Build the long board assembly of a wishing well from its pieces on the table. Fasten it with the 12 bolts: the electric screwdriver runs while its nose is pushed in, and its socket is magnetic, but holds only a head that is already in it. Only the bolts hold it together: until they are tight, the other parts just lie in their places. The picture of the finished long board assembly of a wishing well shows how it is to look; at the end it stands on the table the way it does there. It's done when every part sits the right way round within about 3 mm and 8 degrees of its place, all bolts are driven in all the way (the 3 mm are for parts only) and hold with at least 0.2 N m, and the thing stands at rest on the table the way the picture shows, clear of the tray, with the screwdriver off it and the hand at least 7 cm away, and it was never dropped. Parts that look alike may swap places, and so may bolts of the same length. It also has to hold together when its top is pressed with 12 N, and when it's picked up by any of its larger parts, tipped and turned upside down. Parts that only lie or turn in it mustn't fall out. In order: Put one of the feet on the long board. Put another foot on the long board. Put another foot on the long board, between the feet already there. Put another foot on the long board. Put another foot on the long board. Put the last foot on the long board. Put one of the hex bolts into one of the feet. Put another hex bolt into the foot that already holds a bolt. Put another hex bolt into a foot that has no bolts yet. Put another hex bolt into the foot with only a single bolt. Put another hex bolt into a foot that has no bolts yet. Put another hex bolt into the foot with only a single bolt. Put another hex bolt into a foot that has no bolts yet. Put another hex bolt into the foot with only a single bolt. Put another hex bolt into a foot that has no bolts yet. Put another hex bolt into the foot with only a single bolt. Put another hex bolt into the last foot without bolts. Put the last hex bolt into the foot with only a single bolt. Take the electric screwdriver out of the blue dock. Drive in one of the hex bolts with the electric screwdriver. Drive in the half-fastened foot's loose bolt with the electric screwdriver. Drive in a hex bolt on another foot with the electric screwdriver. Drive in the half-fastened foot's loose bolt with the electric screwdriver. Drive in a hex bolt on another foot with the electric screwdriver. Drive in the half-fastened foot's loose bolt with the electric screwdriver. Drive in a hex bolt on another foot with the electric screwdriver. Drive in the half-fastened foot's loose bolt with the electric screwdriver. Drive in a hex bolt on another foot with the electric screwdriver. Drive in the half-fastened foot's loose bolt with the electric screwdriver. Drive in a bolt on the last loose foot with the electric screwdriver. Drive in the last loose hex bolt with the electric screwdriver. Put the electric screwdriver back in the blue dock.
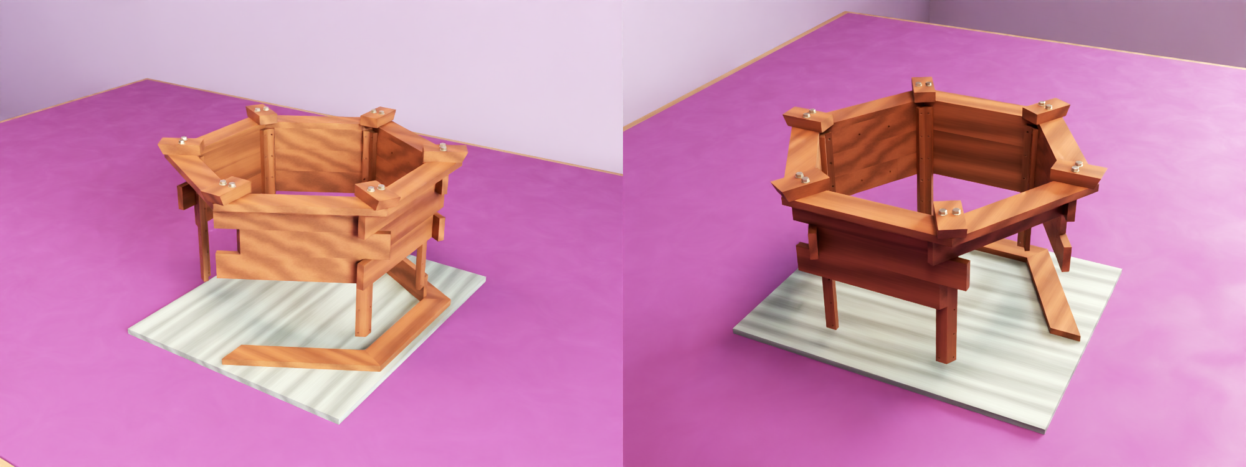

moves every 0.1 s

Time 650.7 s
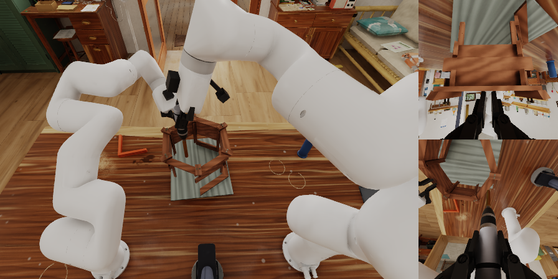C550 R477596349467594490527499404030e560563273 L467651401550555433580499559010e424593344

R465496515
R465500514501502501500e498497537
R469504513501503501500
R475511510
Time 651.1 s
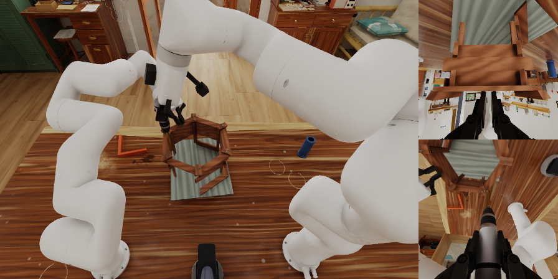C550 R463596355467594491523499403030e558562287 L467651401551555433580499560010e424593344

R483514507500502501500
R491514504500501501500
R497508502
hold
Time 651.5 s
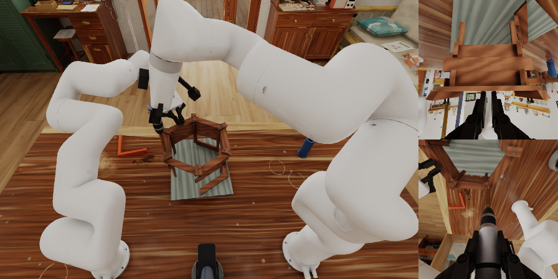C550 R459601357466594492522500402030e554563288 L467651401551555433580499560010e424593344

hold
hold
hold
hold
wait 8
